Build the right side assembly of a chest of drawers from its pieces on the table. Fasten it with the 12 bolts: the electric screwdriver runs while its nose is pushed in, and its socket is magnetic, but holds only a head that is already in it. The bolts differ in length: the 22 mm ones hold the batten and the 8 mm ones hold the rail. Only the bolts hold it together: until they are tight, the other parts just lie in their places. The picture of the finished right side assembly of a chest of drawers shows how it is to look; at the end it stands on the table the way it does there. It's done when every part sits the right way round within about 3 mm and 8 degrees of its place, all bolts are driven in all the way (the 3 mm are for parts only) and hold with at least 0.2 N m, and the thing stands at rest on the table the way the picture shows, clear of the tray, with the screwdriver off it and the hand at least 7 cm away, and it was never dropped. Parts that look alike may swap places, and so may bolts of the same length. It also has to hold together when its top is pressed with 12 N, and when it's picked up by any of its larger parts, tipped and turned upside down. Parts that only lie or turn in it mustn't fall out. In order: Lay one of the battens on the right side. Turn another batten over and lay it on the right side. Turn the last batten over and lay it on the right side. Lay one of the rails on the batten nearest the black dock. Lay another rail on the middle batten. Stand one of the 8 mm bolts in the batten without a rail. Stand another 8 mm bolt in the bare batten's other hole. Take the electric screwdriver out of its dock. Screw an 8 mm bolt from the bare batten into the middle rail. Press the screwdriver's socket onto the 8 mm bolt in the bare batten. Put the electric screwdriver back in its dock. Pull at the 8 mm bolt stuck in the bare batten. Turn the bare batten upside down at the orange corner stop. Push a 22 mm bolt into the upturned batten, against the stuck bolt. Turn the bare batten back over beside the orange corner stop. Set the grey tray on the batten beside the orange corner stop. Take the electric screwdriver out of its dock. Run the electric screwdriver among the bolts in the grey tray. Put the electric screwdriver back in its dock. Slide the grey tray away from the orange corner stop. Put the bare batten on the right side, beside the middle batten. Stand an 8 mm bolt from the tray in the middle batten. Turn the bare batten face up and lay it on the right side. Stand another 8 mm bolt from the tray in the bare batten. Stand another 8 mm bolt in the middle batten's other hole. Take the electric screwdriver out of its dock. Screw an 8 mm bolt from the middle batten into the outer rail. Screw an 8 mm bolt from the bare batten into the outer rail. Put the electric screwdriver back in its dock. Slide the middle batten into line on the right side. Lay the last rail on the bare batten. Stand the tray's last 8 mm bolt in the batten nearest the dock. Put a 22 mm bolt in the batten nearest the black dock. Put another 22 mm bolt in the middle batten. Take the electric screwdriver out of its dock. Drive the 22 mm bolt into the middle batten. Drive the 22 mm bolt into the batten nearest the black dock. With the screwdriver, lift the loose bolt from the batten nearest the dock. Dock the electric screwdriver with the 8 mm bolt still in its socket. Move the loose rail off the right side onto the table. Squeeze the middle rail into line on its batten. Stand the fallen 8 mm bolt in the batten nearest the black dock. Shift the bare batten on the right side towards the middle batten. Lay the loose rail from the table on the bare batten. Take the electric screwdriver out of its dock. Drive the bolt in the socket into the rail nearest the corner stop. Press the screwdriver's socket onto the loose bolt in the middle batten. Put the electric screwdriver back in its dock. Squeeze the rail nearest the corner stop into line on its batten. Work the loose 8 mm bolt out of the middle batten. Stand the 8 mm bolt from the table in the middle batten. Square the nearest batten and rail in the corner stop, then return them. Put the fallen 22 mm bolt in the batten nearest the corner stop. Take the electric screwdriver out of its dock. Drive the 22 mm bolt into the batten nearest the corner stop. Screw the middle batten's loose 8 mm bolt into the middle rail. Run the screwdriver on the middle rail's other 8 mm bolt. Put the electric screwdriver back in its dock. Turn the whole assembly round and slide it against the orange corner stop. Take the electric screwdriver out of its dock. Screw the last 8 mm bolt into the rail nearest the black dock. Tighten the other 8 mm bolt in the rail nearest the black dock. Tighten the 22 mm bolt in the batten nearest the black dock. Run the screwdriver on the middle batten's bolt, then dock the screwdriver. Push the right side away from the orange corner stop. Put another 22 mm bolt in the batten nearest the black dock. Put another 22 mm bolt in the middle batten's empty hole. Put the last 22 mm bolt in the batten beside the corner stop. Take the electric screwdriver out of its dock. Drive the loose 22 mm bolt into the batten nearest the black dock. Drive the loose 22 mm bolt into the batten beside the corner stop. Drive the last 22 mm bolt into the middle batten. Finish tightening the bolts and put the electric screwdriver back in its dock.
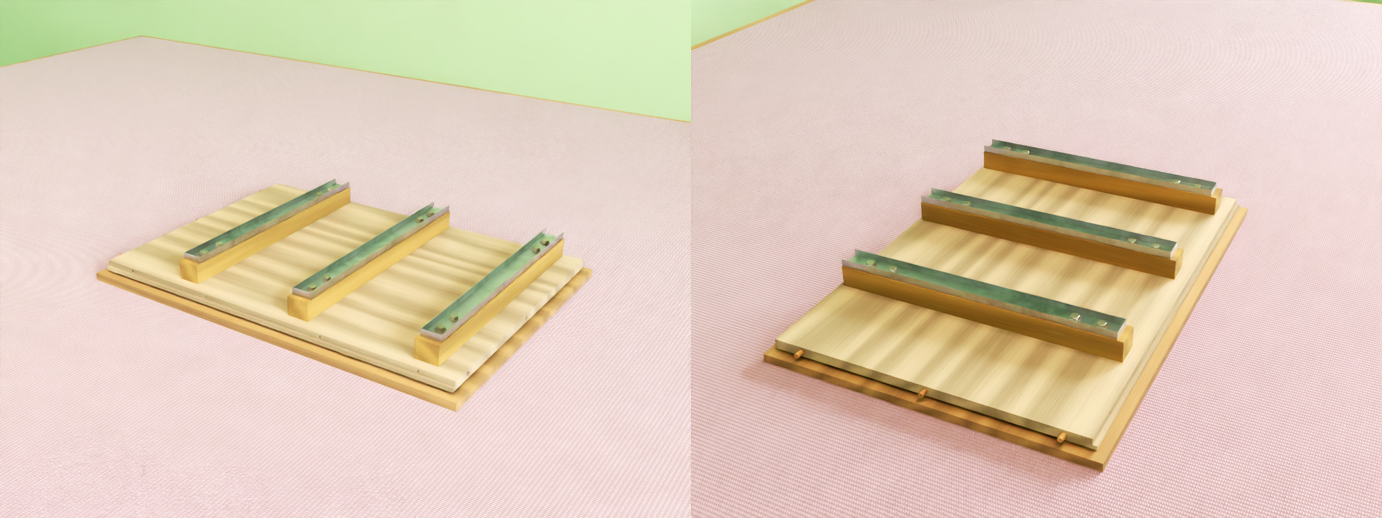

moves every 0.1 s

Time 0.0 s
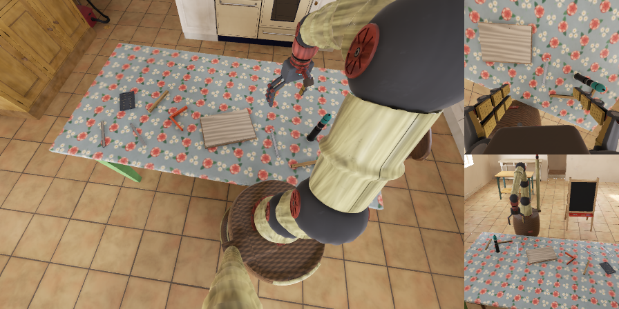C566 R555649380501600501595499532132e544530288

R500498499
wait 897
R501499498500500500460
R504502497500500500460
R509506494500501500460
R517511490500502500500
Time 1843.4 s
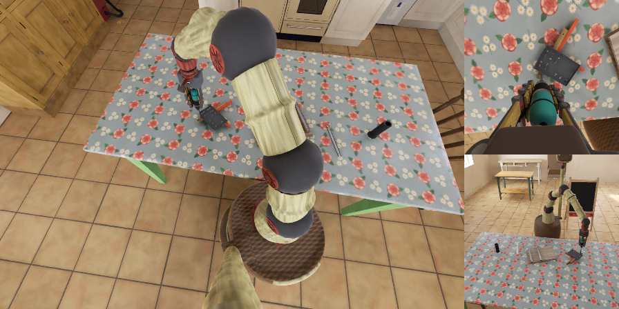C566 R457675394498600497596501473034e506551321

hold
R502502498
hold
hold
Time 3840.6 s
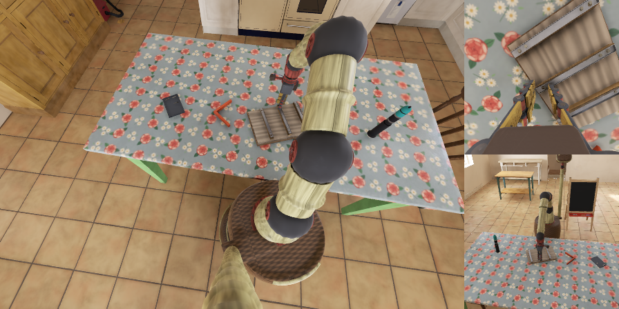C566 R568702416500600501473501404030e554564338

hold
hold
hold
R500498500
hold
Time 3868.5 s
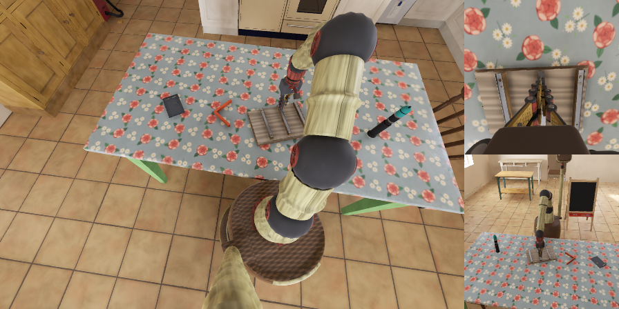C566 R568699412500600501597500523000e554560334

R497488513
R496488514
R495488516
R495488515
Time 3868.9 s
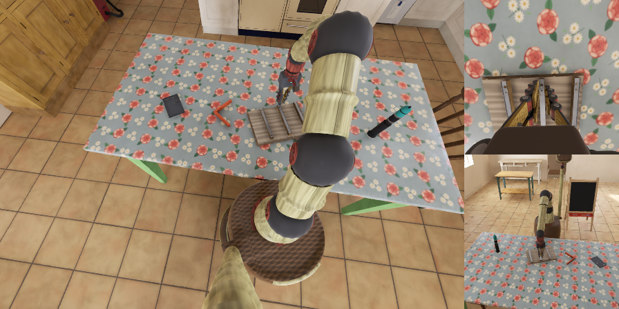C566 R567694418500600501597500523012e553560336

R497490511
R498490508
R498492506
R498494503
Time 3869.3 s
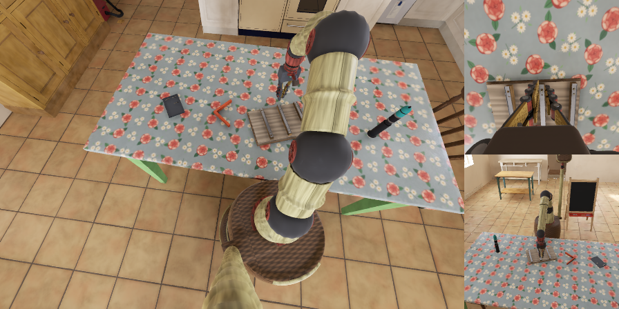C566 R566691423500600501597500523012e553561337

hold
hold
R499499499
hold
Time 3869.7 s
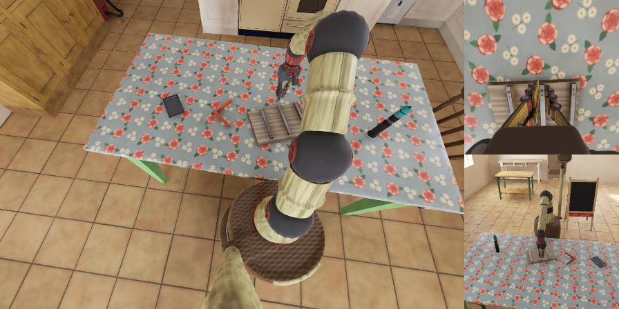C566 R566691423500600501597500523012e553561337

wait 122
R500498498500500500503
R500499497
R500501495
R500504492
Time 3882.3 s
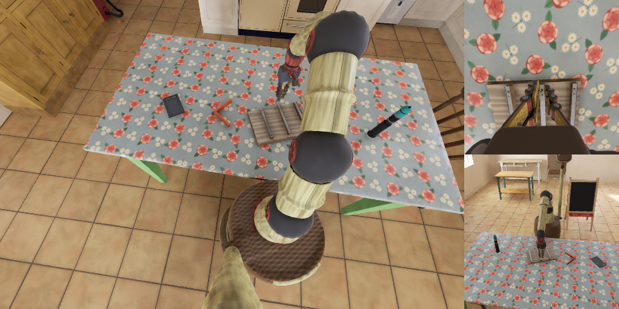C566 R566691422500600501597500523012e553561337

R501506489500500500503
R501508486500500500495
R502509486
R502509486
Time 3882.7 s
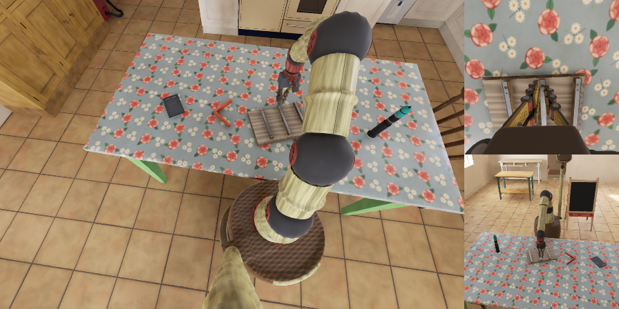C566 R567696417500600501597500523011e553561336

R502508488
R501507491
R501505494
R500503497
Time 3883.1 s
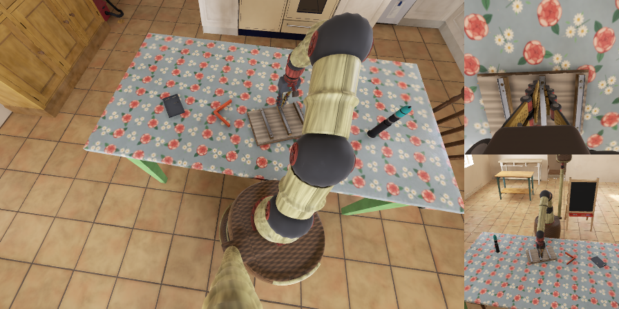C566 R567699414500600501597500523011e554561335

R500502498
hold
R499500499
R499499499
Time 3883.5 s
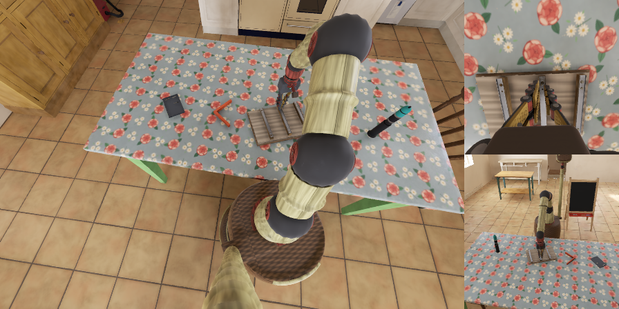C566 R567701414500600501597500523011e554561336

hold
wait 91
R500499499
hold
R500500499
